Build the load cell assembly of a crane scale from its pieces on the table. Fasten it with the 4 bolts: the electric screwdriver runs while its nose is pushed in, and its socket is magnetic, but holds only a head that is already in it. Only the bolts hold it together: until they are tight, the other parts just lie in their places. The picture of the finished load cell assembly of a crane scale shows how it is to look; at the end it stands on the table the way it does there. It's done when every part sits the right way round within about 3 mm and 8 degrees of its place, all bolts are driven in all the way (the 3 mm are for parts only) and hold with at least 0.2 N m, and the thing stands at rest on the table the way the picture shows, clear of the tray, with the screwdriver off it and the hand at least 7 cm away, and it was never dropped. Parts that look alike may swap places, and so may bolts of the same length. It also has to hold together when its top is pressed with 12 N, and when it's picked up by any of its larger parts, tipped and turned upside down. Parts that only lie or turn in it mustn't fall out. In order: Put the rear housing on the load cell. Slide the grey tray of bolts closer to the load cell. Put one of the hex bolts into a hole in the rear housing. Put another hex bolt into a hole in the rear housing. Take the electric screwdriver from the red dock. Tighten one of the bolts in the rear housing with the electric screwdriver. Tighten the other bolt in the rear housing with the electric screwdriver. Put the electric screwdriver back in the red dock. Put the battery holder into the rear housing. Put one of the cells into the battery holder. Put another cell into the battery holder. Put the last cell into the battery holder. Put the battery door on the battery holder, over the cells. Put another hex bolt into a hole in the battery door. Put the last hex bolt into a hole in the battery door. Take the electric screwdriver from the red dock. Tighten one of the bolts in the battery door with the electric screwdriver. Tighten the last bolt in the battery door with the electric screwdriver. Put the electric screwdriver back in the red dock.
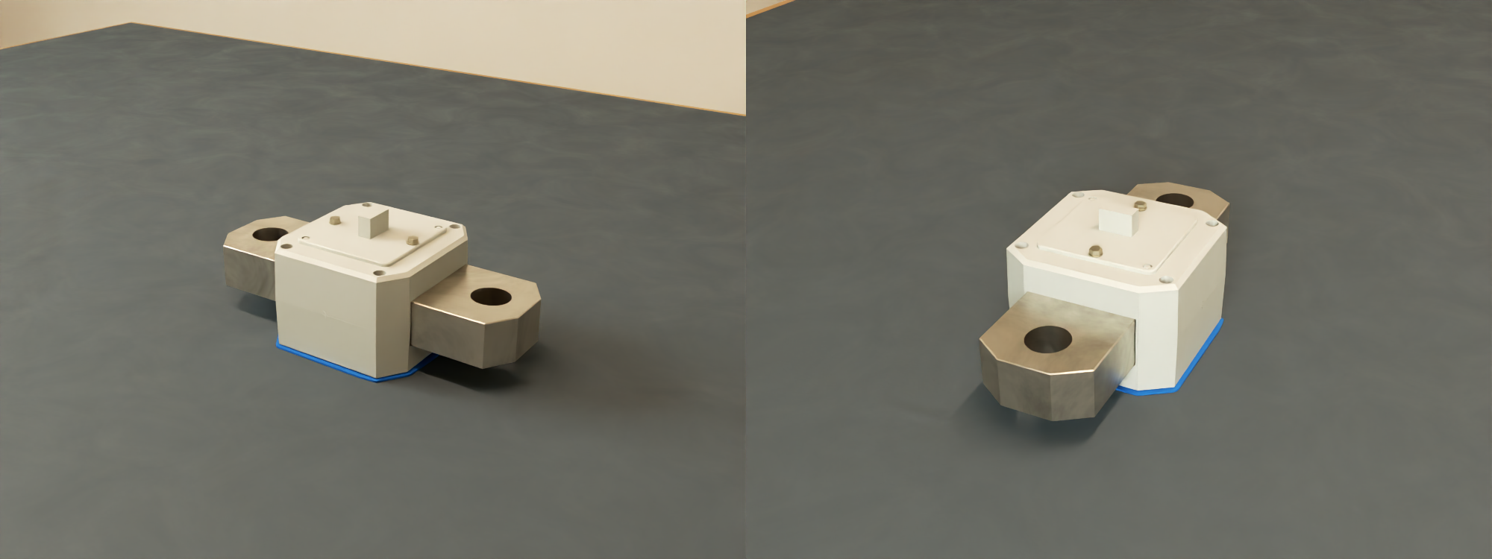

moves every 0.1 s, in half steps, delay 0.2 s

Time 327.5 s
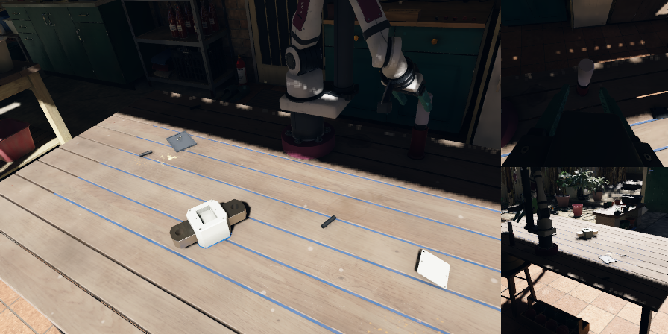C536 R593615454548576544567501426055

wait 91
R504502493500500500505
R511512476
R524524455502502499500
R538536434502504499500
R549542421501504498500
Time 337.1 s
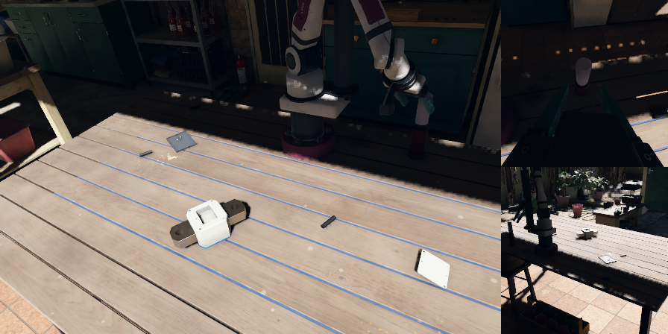C536 R595617451548576544567501426060

R554542412501504498500
R553540407501506496505
R552542409499506496500
R549544412499506496503
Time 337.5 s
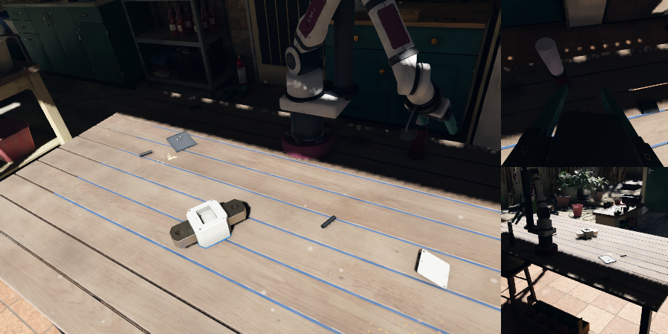C536 R605626435549574546566503425064

R549544414499506496500
R547542414499508498500
R546542418499508498500
R541538425499506496504
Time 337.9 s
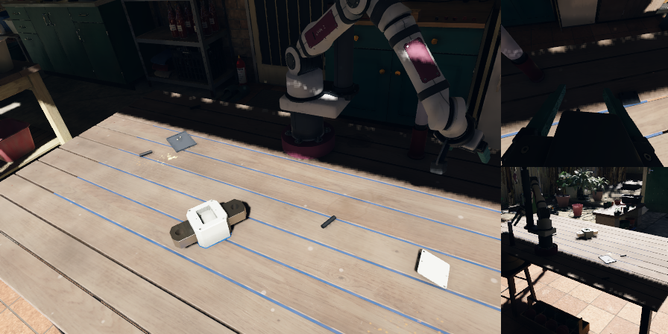C536 R615635416552572545564502423068

R538534434499506496500
R536530442
R534526450
R534524458499504498500
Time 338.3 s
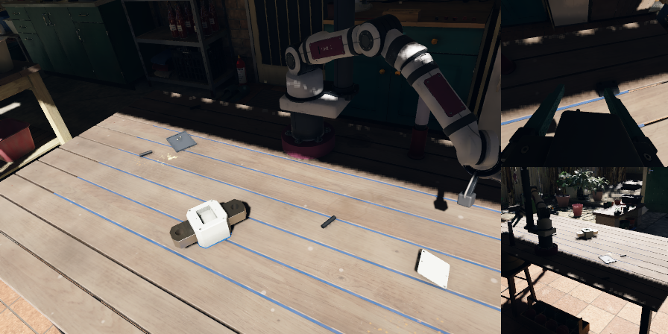C536 R623642402554571545562503421072

R531526467
R527528479499504498505
R522524488
R516518494
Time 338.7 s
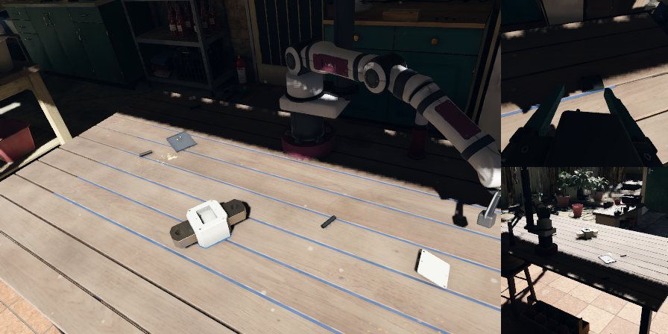C536 R629648394555571544561502421072

R509510498499502498497
hold
hold
hold
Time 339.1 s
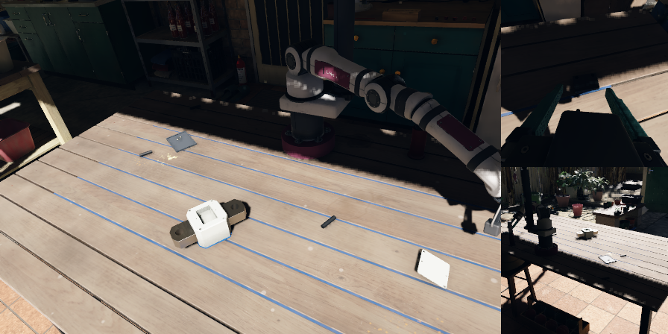C536 R632651394556571543560501420077

hold
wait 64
R502502501
R510512507500502500500
R521522513
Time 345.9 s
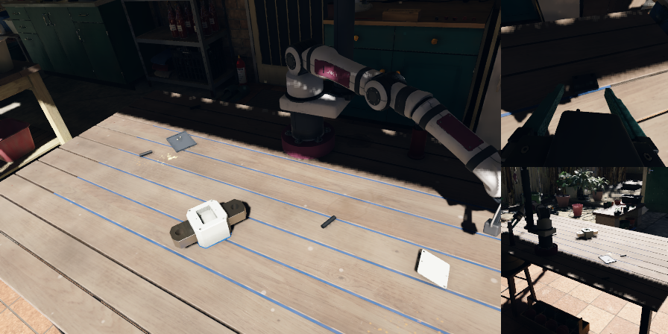C536 R632651394556571543560501420074

R523524513498502499500
R517522511498502499500
R514518510
R512514510
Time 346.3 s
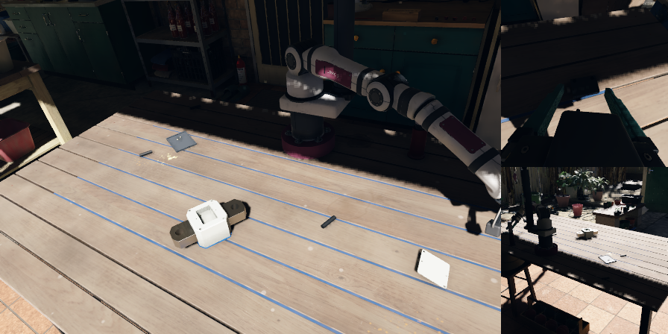C536 R636655396557571542559500419074

R512512510
R510512507
hold
hold
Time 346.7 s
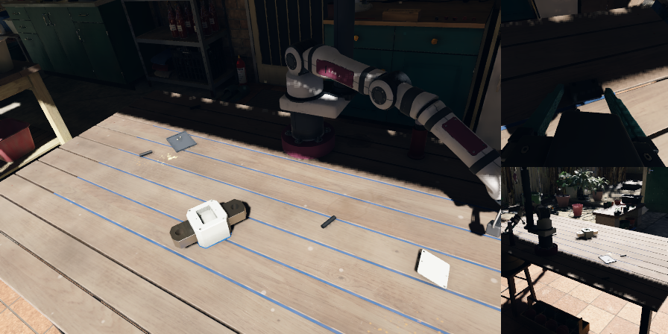C536 R638658398557571541558500419074

R501500498500500500460
R500500500500500500460
R500500500500500500460
R500500500500500500460
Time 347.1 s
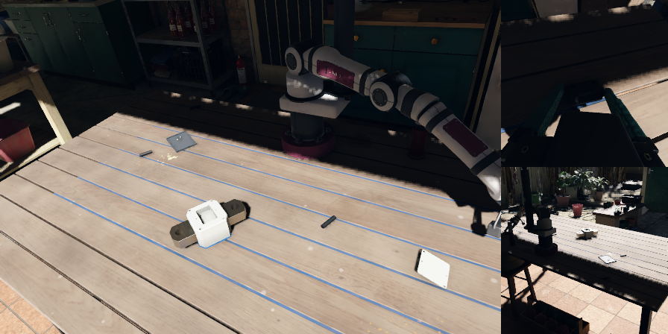C536 R639659398557571541558500419074

R500500500500500500460
R500500500500500500490
R500500500500500500490
R500492500500500500490
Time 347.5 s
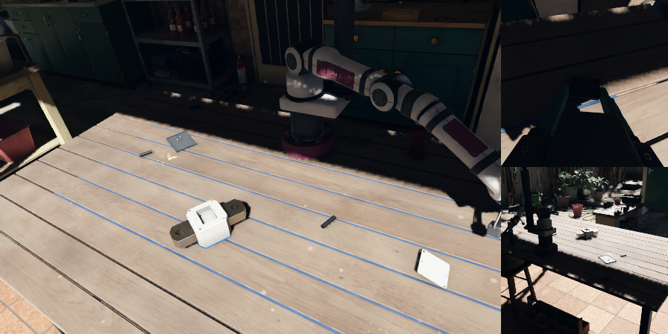C536 R639659398557571541558500419053

R502478501
R501470502
R501470502
R501478502
hold
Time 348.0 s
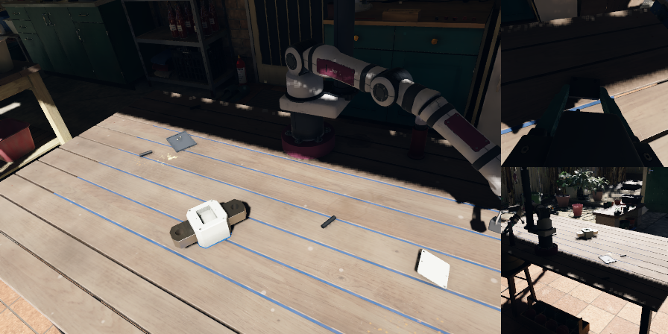C536 R639654399557571541558500419053

hold
hold
hold
hold
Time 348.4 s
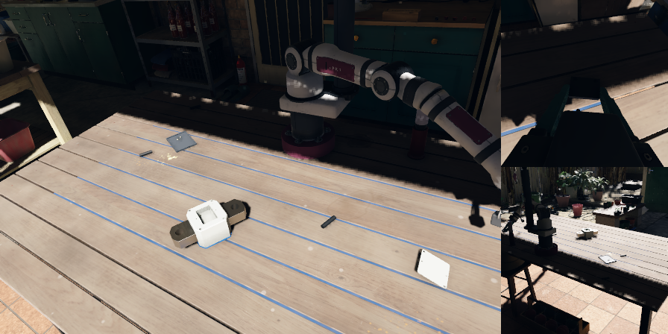C536 R639652399557571541558500419053

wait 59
R494498498498502501500
R478496498496504507500
R465494498493504510500
R459492498492504514500
R455492497491506516500
R449490495490508518500
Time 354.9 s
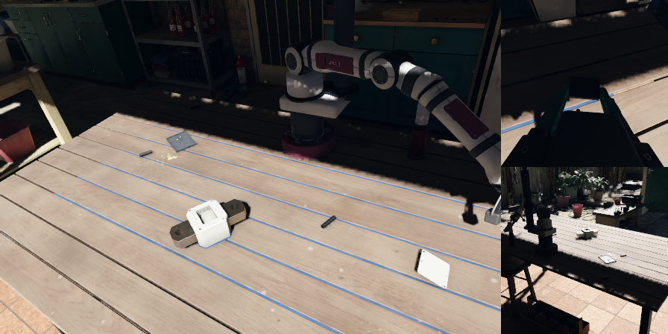C536 R634652398555575537556500417053

R441490495490508520500
R429488493489510524500
R419488492488512528500
R412488488486514531500
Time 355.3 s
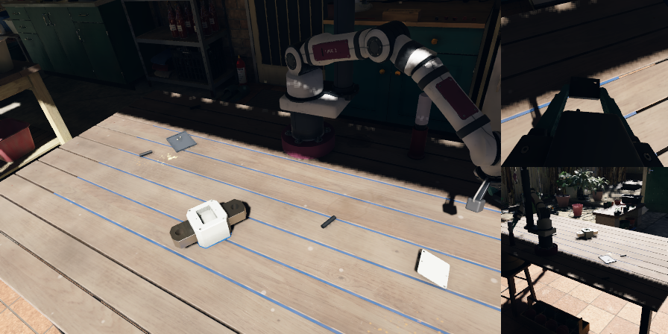C536 R623650397547584528551500414053

R410488486485514535500
R411488484487514536500
R411490482487514536500
R412492480487514536500
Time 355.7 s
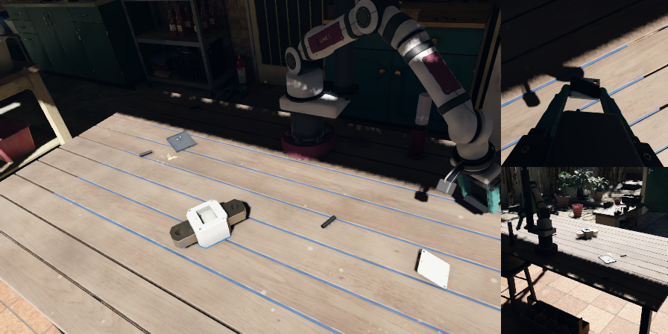C536 R605647395530594514541500409053

R410494479489516538500
R411496477489516536500
R413498478489516536500
R414498474491516537500
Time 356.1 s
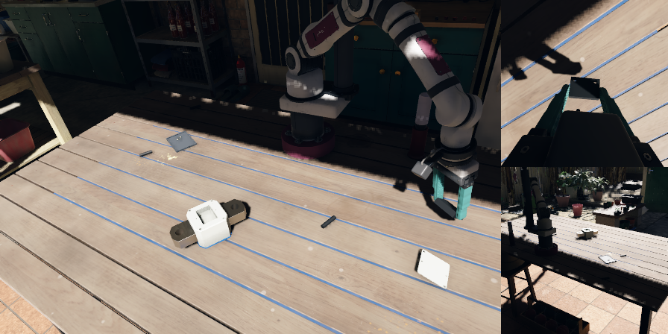C536 R587645391508600504531501405053

R416500473492516539500
R416500473492516539500
R419500471493516538500
R421502470493514538500
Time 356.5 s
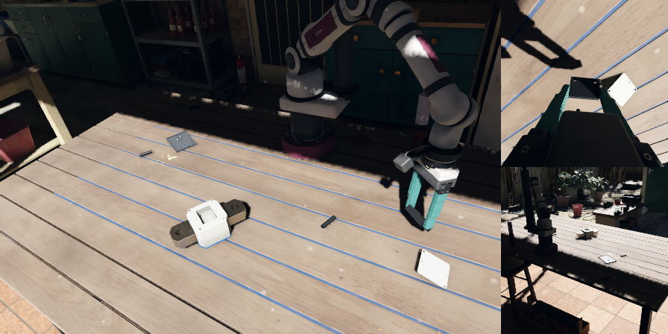C536 R569645386482598499520502402053

R421504470495514538500
R423508471495516538500
R424512469497516539500
R424514469497516539500
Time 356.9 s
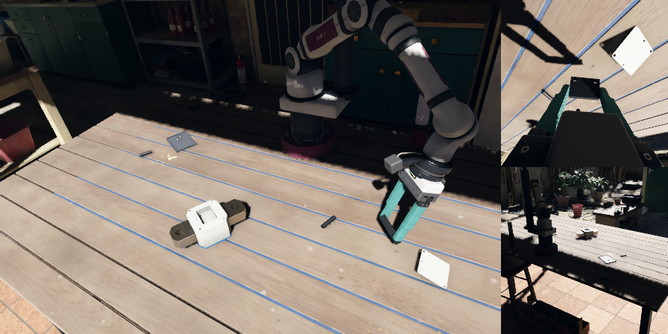C536 R552645380458591499509503400053

R428518470497514537500
R438526471498512533500
R452532477500510527500
R474530488499506516500
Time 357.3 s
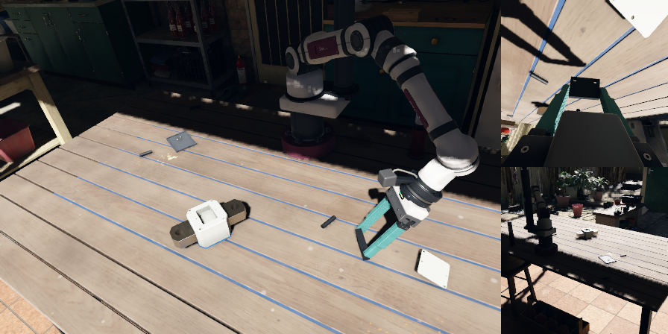C536 R537648374436577504497502400053

R491524495
R499512498
hold
hold
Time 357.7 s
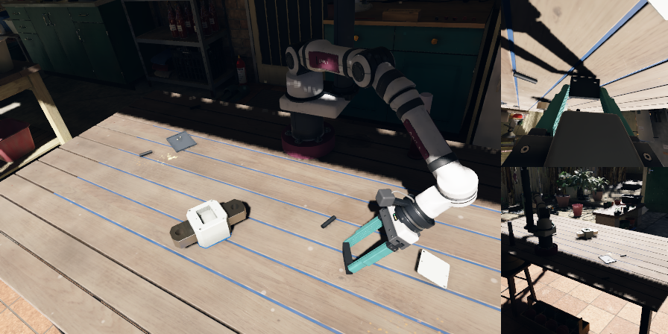C536 R533654372429571506493502400053

hold
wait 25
R500502500499500502500
R500504500
R502506501
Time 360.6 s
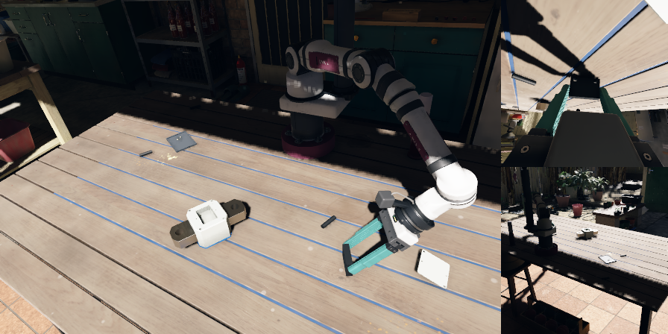C536 R533654371429570506493502400053

R500506500
R500506500
R500500500
hold
hold
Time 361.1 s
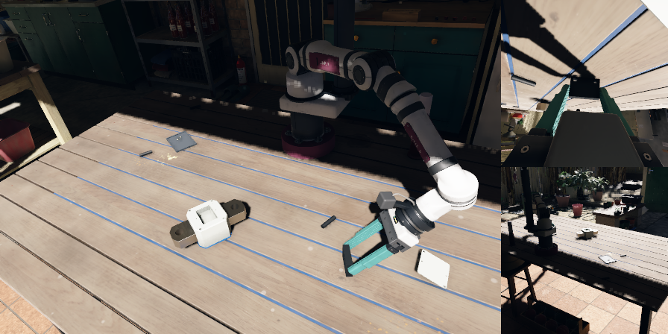C536 R533655372428570506493501400053

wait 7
R500500500500500500515
R500500500502500501513
hold
hold
